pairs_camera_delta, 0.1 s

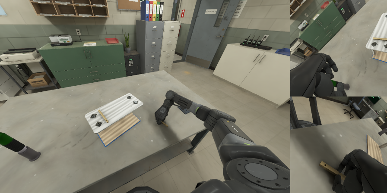R 122 200 737, -3 77 63, -70 44 -56, 0, tips 17 35 106, 19 55 108, 7 44 69, -10 41 61, -21 40 55. L -428 73 250, -3 77 64, 22 63 -75, 17, tips 17 -25 107, 17 -69 108, 6 -43 74, -10 -41 66, -21 -39 59. Base. Head -24 36. Camera 1377, 2 -77 -63

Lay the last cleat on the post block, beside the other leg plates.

R: position x=+0 y=-3 z=-2 thumb thumb_x=+0 thumb_y=+2 thumb_z=-1 index index_x=+0 index_y=-3 index_z=-1 middle middle_x=+0 middle_y=+0 middle_z=+0 ring ring_x=+0 ring_y=+0 ring_z=+0 little little_x=+0 little_y=+0 little_z=+0 | L: position x=+0 y=+0 z=+0 grip=-1 thumb thumb_x=+0 thumb_y=+0 thumb_z=+0 index index_x=+0 index_y=+0 index_z=+0 middle middle_x=+0 middle_y=-1 middle_z=-1 ring ring_x=+0 ring_y=+0 ring_z=-1 little little_x=+0 little_y=+0 little_z=+0 | base forward=+0 left=+0 turn_left=+0.0 | head pan=+0.1 tilt=+0.0
